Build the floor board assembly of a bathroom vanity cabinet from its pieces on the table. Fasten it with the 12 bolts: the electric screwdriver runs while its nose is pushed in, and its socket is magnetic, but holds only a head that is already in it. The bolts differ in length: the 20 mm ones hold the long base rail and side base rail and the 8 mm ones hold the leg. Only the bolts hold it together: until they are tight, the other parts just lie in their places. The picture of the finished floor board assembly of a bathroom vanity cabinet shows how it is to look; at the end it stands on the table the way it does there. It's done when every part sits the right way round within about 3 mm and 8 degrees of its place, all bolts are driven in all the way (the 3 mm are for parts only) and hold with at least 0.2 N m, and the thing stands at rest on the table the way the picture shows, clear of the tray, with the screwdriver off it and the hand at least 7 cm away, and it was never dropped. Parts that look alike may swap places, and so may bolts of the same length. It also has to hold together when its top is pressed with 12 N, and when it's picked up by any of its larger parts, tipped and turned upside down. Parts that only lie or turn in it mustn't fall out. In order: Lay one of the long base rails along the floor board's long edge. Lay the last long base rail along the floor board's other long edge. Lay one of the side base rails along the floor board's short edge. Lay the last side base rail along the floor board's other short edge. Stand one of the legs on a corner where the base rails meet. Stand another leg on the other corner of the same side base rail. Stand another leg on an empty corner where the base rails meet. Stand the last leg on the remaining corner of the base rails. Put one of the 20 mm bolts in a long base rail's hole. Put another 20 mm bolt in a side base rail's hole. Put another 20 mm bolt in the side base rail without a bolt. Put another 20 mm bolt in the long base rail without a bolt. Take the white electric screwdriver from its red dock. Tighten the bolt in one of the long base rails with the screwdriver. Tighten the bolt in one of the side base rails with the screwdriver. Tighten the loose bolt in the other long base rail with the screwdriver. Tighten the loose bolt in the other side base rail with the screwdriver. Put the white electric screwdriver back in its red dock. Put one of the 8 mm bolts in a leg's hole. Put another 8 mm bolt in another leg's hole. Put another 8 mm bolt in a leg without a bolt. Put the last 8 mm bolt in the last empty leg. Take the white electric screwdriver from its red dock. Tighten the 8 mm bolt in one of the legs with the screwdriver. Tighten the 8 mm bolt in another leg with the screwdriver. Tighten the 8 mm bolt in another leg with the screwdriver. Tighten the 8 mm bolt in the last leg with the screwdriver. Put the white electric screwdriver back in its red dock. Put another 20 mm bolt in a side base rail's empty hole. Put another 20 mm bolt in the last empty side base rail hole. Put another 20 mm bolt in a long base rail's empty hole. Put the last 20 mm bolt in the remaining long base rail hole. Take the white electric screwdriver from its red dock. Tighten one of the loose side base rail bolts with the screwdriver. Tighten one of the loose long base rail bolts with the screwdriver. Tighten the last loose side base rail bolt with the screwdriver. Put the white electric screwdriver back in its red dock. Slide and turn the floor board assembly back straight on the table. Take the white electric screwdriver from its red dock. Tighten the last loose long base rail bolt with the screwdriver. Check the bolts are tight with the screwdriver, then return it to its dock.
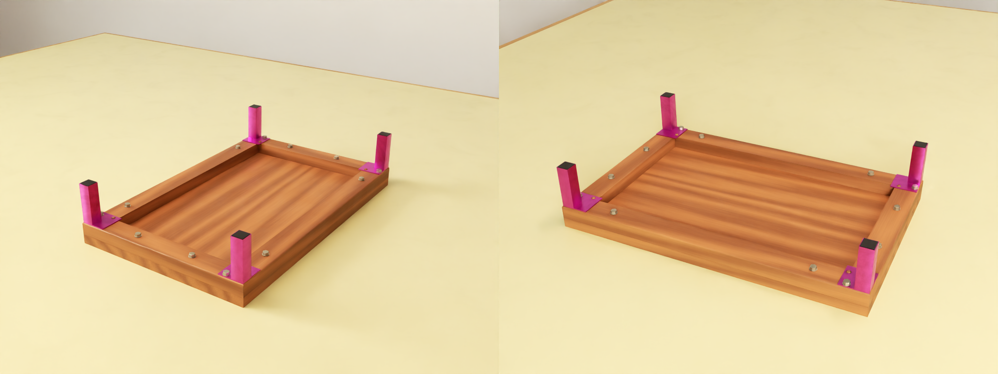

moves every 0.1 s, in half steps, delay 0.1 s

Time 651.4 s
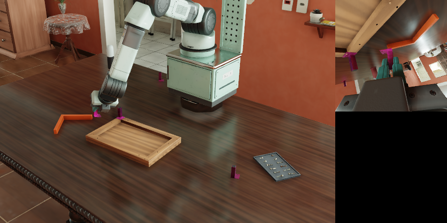C528 R428691605457567561410478461012e485583599

R508496455506464487500
R508498455506466487500
R508498455506466487500
R508498455508464488500
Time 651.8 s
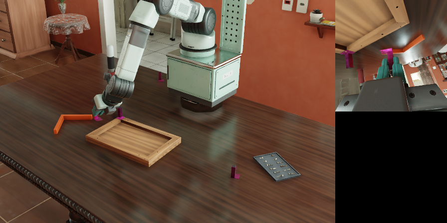C528 R429691596450569552422488439012e489582598

R508498458508466488500
R505502463508470491500
R502512471506478494500
R503522481505484496500
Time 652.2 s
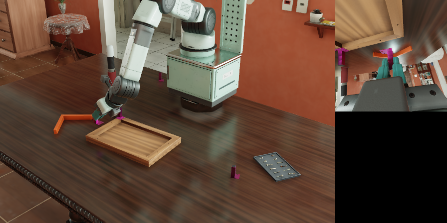C528 R431691588444570543437498422012e491581597

R501518491
R499508497
hold
hold
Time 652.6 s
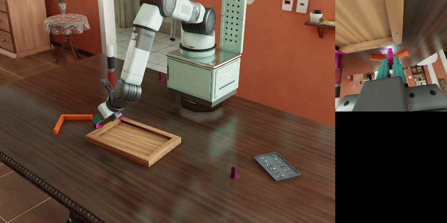C528 R431694586443571542441500419012e491584596

hold
R500502500
R500512500
R501522498
R501522498
R500514500
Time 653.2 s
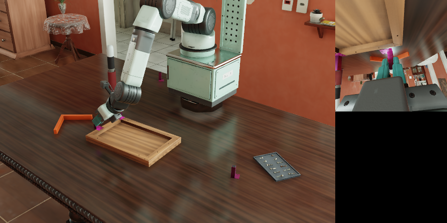C528 R431696586443571542441500419012e491585595

R500506500
hold
hold
hold
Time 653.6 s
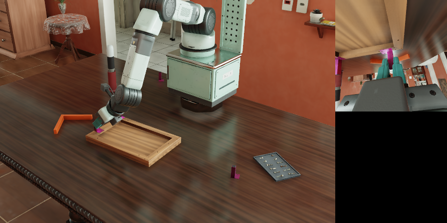C528 R431698586443571542441500419012e490587594

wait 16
R497500501
R492502497
R486502496
R484504495
R480504494
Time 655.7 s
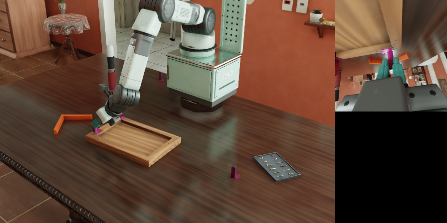C528 R429698585443571542441500419012e490588595

R479504491
R479502491
R481502492
R484504495
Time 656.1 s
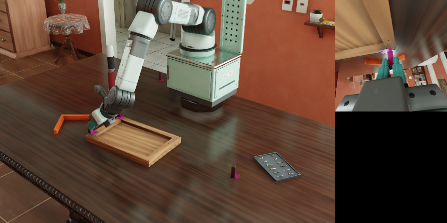C528 R425699584443570542441500419012e487590595

R491504496
R495504497
hold
R500504500
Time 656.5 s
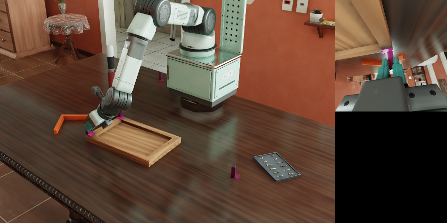C528 R423700583443570542441500419012e486592595

R500506500
R501506498
R501504498
hold
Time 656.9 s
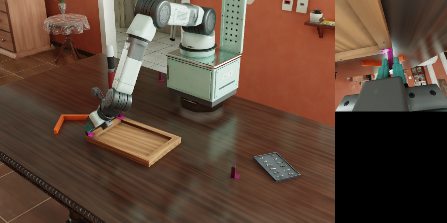C528 R423701583443570542441500419012e486593595

R500502500
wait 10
R500500500498500499514
R500500500498500499510
hold
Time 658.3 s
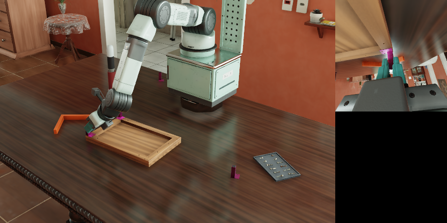C528 R423701583443571541441500419014e486593595

hold
hold
hold
hold
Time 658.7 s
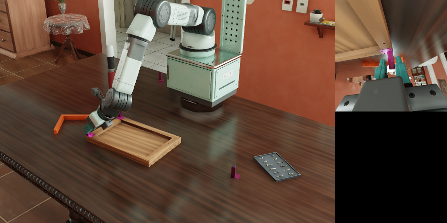C528 R423701583443571541441500419022e486593595

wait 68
R500496500
R501492498
R503484499
R506472502
